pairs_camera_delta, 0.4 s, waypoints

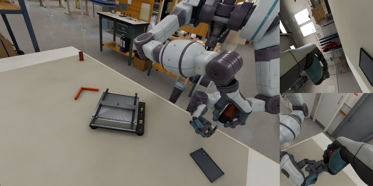R 349 114 560, -16 77 62, 93 33 -17, 22, tips 22 35 153, 34 76 154, 9 78 154. L 333 207 625, 35 71 -61, 85 4 53, 0, tips 24 -50 133, 28 -65 135, 9 -55 81. Base. Camera 652, 15 -78 -60

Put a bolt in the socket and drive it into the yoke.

R: position x=+0 y=+3 z=+2 grip=-15 thumb thumb_x=+2 thumb_y=+25 thumb_z=-8 index index_x=-2 index_y=-10 index_z=-3 middle middle_x=+0 middle_y=-13 middle_z=-5 | L: position x=+0 y=+0 z=+0 thumb thumb_x=+1 thumb_y=-2 thumb_z=-1 index index_x=+0 index_y=+2 index_z=-1 middle middle_x=+0 middle_y=+0 middle_z=+0 | base forward=+0 left=+0 turn_left=+0.0
